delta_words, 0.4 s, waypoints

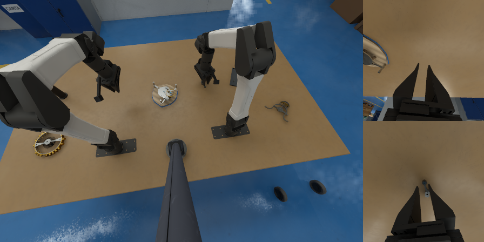R 149 590 494, 0 100 1, -89 1 -46, 24. L -335 509 381, 3 98 20, -99 0 15, 21. Camera 621, 0 92 39, 100 0 0

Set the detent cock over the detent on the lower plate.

R left 1 down 19 near 3 ccw 1 L right 0 tipaway 0 open 1
